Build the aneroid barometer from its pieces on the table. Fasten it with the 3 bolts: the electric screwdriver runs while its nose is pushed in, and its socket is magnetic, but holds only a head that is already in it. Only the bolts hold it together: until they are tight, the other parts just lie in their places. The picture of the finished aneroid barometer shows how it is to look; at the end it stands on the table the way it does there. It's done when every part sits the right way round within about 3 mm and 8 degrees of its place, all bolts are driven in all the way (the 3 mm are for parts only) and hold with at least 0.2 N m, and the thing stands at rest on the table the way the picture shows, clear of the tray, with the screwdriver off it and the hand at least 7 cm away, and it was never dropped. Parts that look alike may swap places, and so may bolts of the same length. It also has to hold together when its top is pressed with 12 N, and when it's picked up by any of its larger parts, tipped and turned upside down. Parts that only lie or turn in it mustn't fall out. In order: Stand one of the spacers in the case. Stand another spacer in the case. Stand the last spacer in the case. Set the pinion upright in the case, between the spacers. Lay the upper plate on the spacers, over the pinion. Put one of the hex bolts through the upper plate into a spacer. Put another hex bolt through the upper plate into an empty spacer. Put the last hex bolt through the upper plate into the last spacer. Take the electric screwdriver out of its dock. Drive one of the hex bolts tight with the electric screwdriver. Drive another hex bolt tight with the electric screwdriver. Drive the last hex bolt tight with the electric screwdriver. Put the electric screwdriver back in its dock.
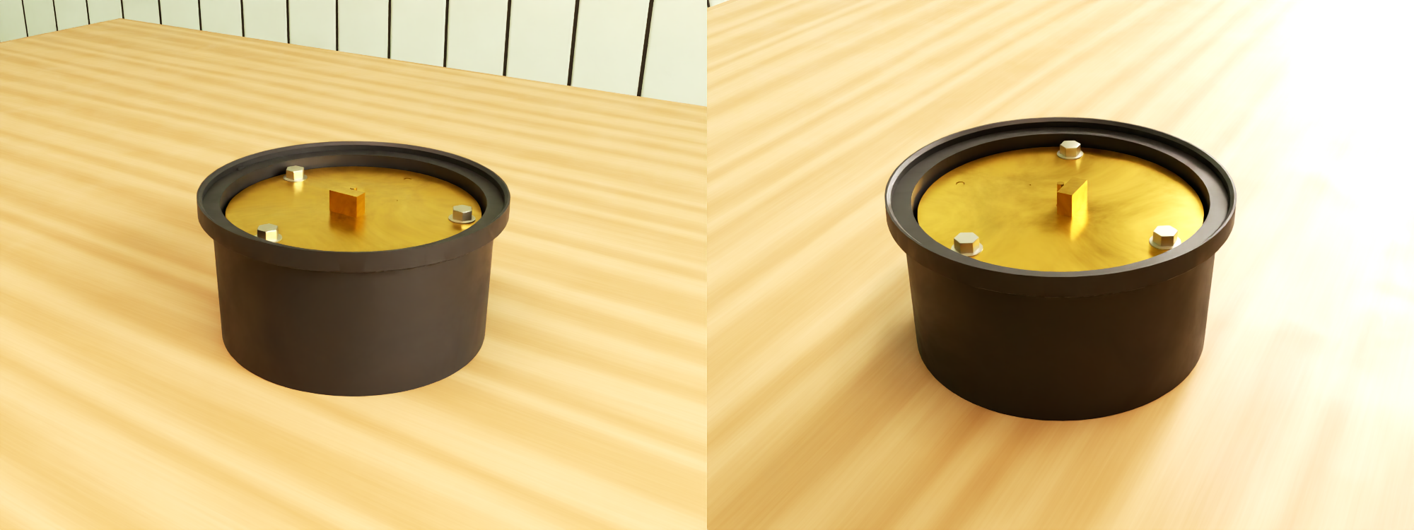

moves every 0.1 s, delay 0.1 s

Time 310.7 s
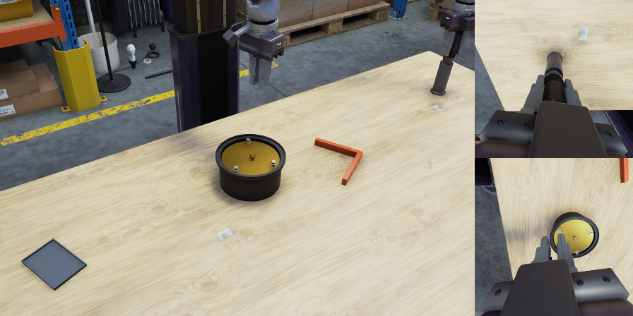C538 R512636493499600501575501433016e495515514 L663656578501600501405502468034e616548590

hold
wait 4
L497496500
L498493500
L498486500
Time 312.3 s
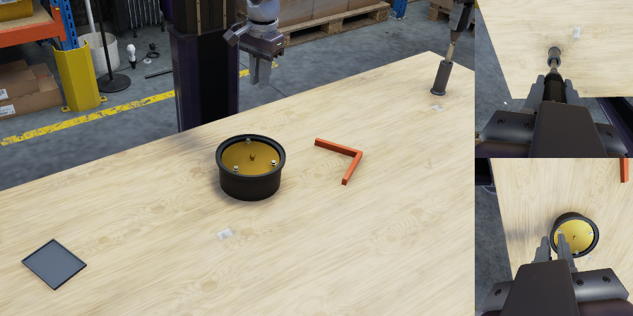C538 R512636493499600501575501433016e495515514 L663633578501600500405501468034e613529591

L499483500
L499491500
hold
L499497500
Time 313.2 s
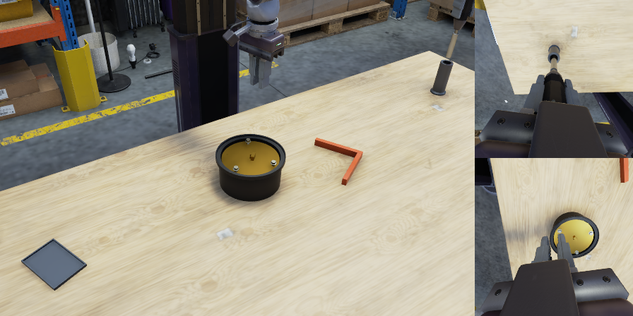C538 R512636493499600501575501433016e495515514 L663626578500600500405500468034e611524592

B500480500
B500467500
B501456500
B501447500
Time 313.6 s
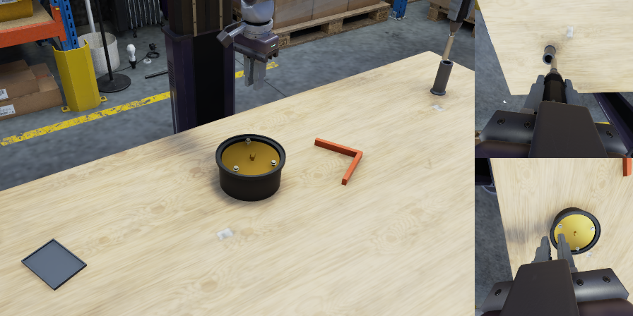C538 R507636489499600501575502433016e488515510 L658627574500600500405500468034e605524588

B501439501
B500434501
B501432501
B501433500
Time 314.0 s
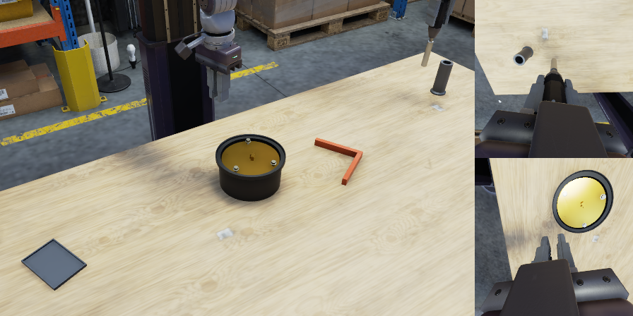C538 R486636476499600501575501433016e468515497 L637626561500600500405500468034e584524575

B501436500
B500442500
B501450500
B501459500
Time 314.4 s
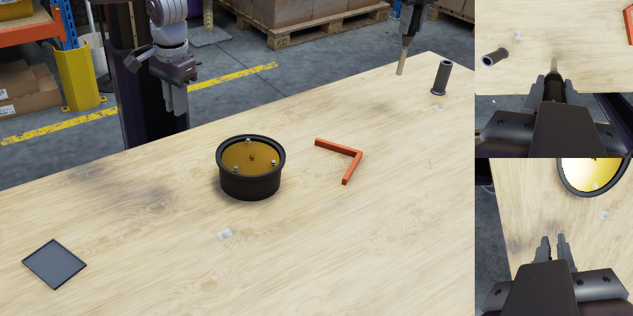C538 R463636461499600501575501434016e446515483 L614626547501600500405501468034e562524561

B500471500
B500484500
hold
hold
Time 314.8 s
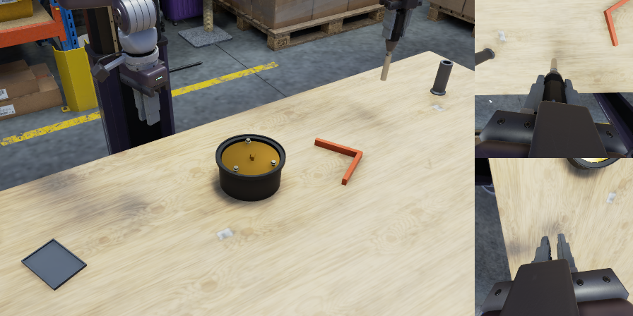C538 R452636454500600502575501434016e435515476 L602625540501600500405501468034e551524554

hold
hold
hold
hold
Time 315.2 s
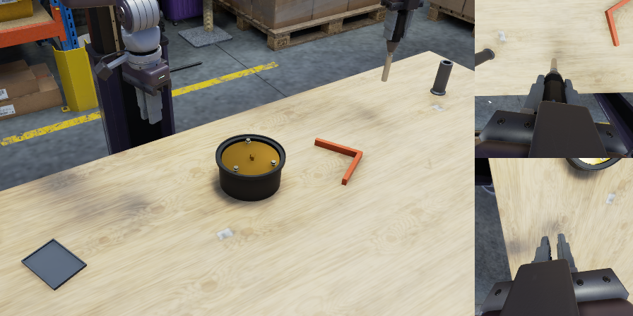C538 R453636455499600501575501434016e435515476 L604626540500600500405500468034e551524554

hold
hold
hold
hold
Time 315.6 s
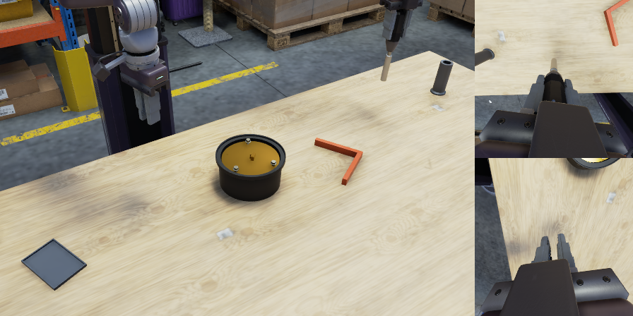C538 R452636455499600501575501434016e435515476 L603626540500600500405500468034e551524554

hold
hold
hold
R498499500 L498497500
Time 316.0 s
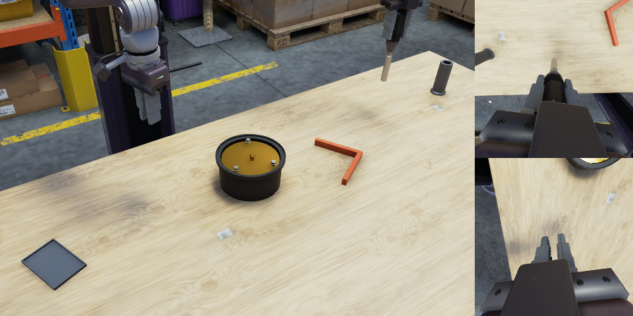C538 R453636455499600501575501434016e435515476 L603626540500600500405500468034e551524554

R494499497500502500500 L494497498
R488500494500504500500 L488497494
R482500490500506500500 L477497487
R479499488499507500500 L467497481
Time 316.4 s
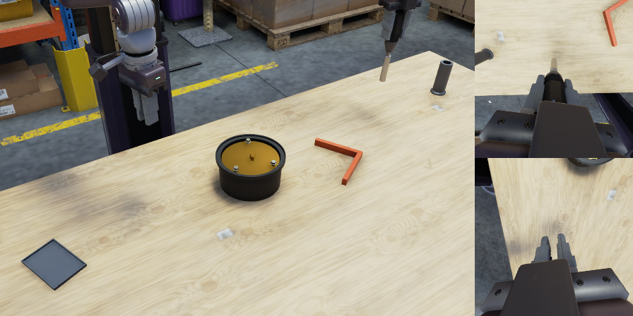C538 R451636454499600501573502432016e433515475 L602626539501600500405500468034e550523553

R481498488499507500500 L458496475
R484498490500506500500 L454495473
L451496473
R496499498 L451497473
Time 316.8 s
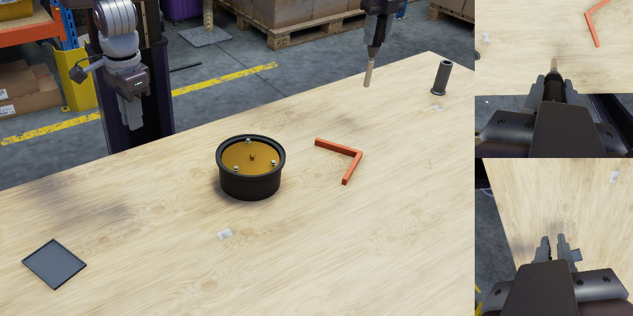C538 R444636449500600501566501425016e429514472 L586625529501600500405501468034e544515546

L452498472
L452500471
L452499470
L452497471
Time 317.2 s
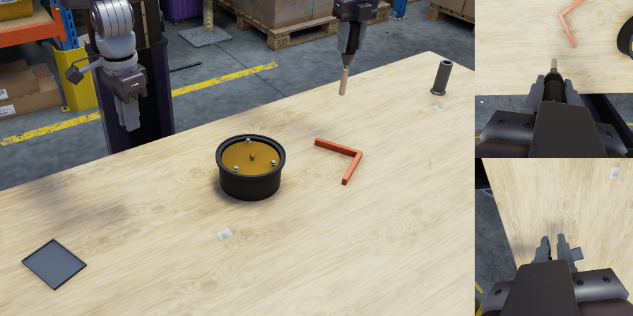C538 R443636448499600501565501424016e428514472 L567625517501600500405501468034e535509537

L450496473
L448496474
L450498473
R499499501 L452501471
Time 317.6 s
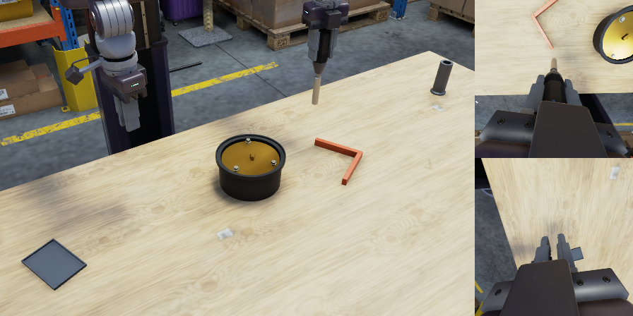C538 R443636448499600501565501424016e428514472 L547625505501600500405501468034e524505528

L453501469
L452500469
L452498471
L453497473
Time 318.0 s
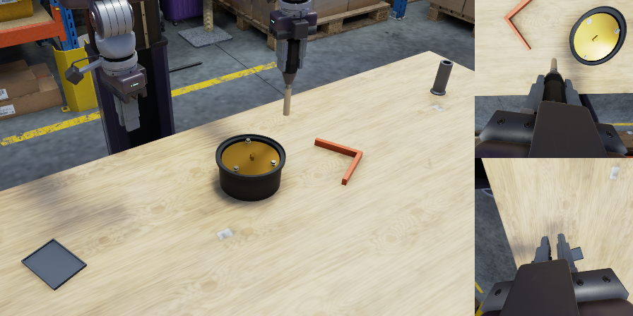C538 R443636448499600501565501424016e428514472 L527626493501600500405501468034e511505518

L458497477
L464497481499500500500
L474498487
L483498491
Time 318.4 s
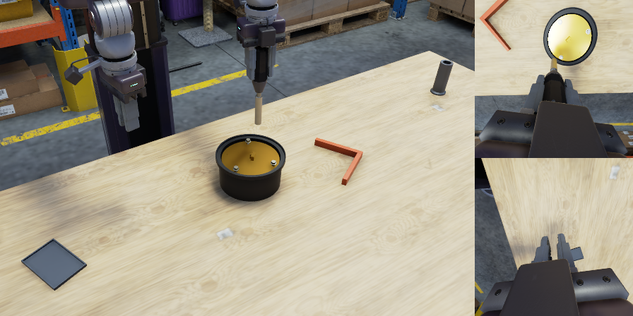C538 R443636448499600501565501424016e428514472 L510625483501600500405501468034e499505512

L492499496
hold
hold
hold
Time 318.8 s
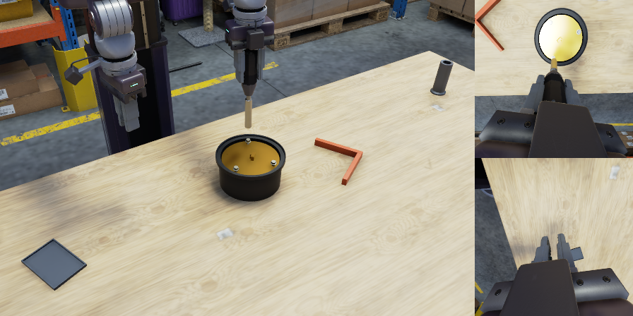C538 R443636448499600501565501424016e428514472 L506625480501600499405500468034e496506511

L499498501
hold
hold
hold
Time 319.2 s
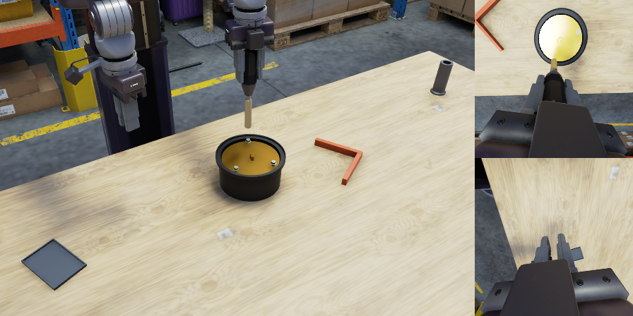C538 R443636448499600501565501424016e428514472 L505625480501600499405500468034e496506511

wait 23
L500499502
L500502503
L500505504
L501510506
L501514506499500500500
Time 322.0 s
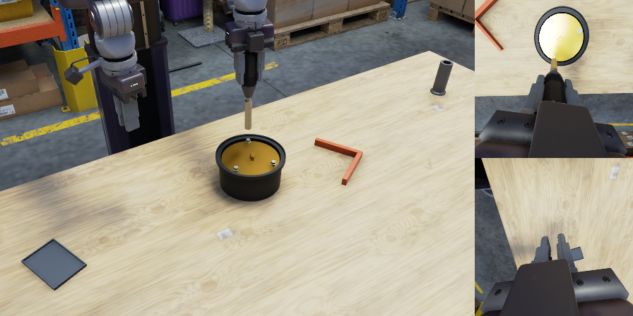C538 R443636448499600501565501424016e428514472 L506627481501600499405500468034e497507511

L501514506
L500512504
L500507502
L500504501
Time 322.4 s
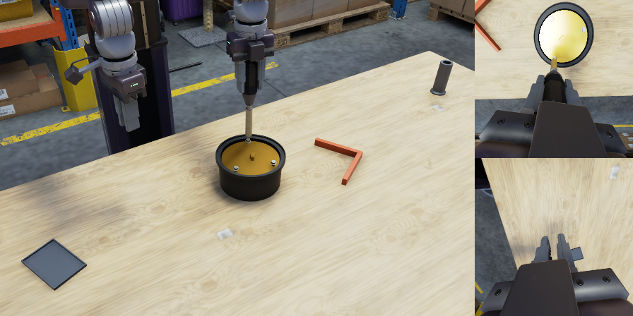C538 R443636448499600501565501424016e428514472 L506633482500600499405500468034e498511509

hold
hold
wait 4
L499499501
L498501501
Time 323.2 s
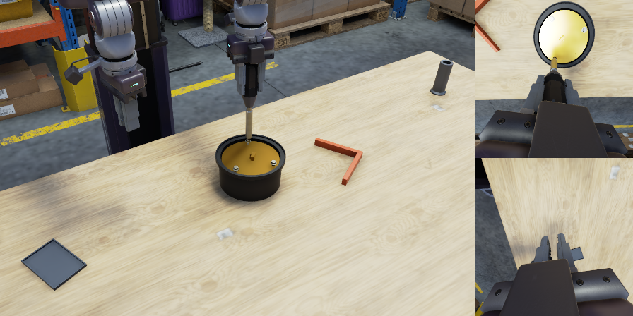C538 R443636448499600501565501424016e428514472 L506634482501600499405500468034e498512508

L498501501
L499500501
L500500501
L500500501
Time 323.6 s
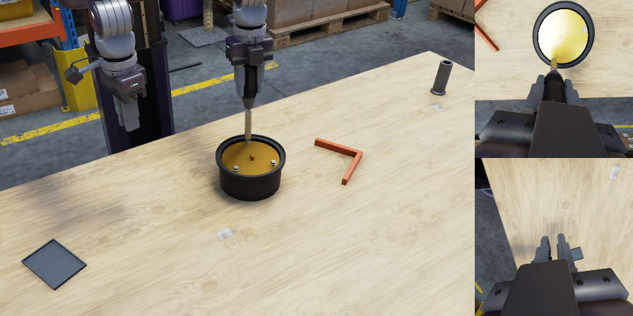C538 R443636448499600501565501424016e428514472 L506635482501600499405500468034e498513507

L499500501
hold
L499500501
hold
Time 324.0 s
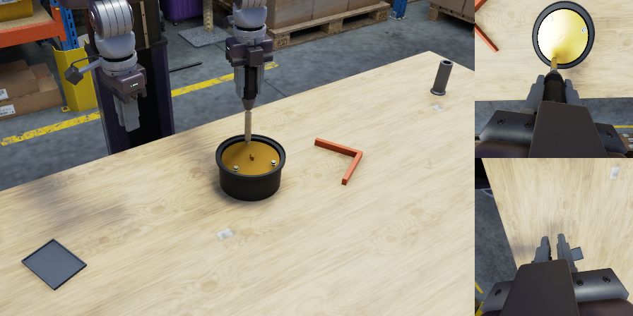C538 R443636448499600501565501424016e428514472 L506636482501600498405500468034e498513507

hold
L499501501
hold
L499502501
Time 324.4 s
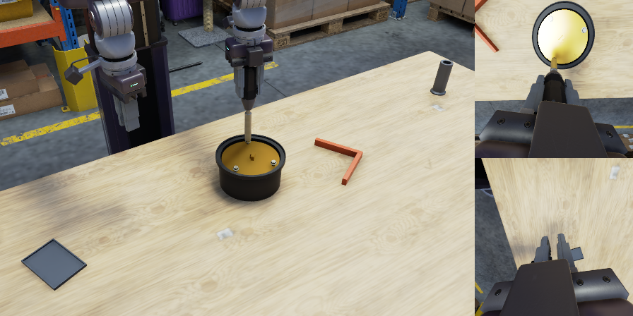C538 R443636448499600501565501424016e428514472 L505636482501600499405500468034e498513507

L500502502
L500503502
hold
L499503502
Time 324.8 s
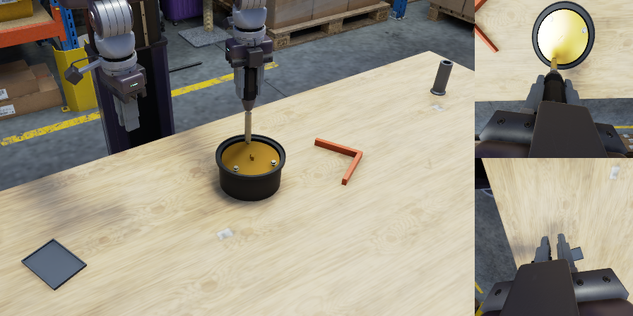C538 R443636448499600501565501424016e428514472 L506637482501600498405500468034e498514507

L500503502
L500504502
hold
L499501501
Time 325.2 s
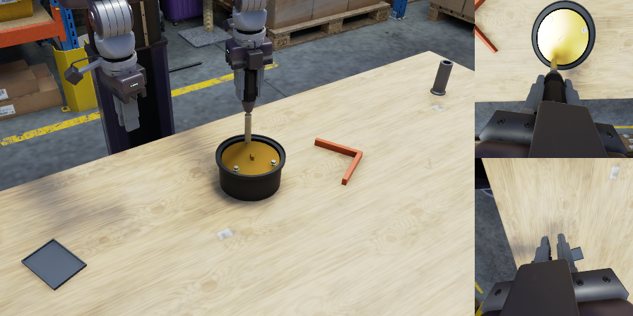C538 R443636448499600501565501424016e428514472 L506638482501600498405500468033e498515506

L499501501
L500502501
hold
L500502500
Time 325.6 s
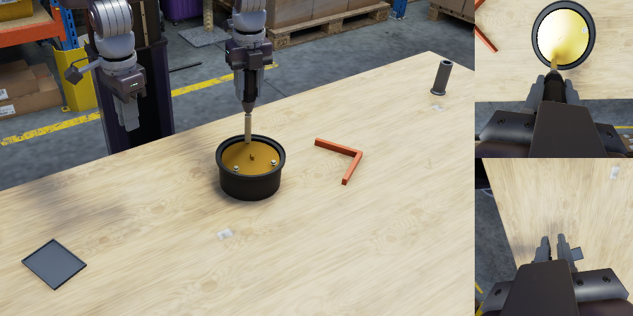C538 R443636448499600501565501424016e428514472 L506638482501600499405500468034e498515506

L500502501
L500502501
L500502501
L500502501
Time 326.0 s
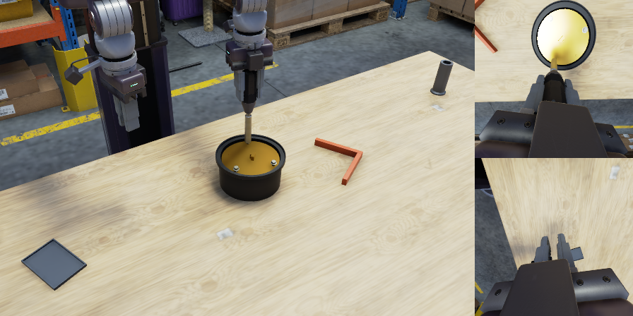C538 R443636448499600501565501424016e428514472 L506638482501600499405500468034e498515506

hold
L500502501
hold
L500503501
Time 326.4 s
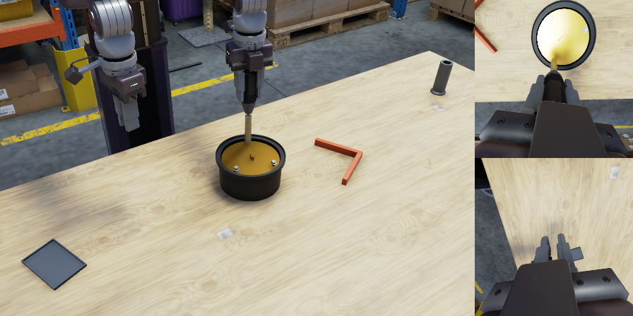C538 R443636448499600501565501424016e428514472 L506638482501600499405500468034e498516506

hold
hold
L500502501
L500503501
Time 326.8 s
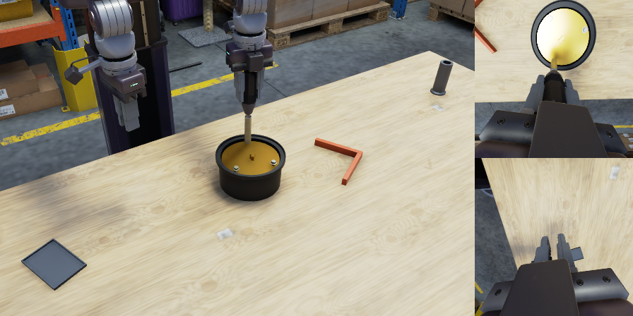C538 R443636448499600501565501424016e428514472 L506639482500600499405500468033e499516506

L500498501
hold
hold
hold
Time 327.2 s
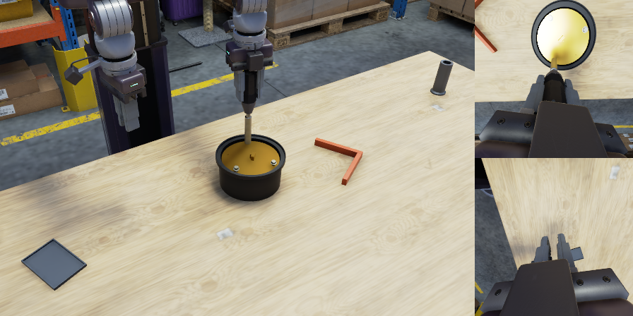C538 R443636448499600501565501424016e428514472 L506638482500600499405500468034e498516506

hold
hold
hold
hold
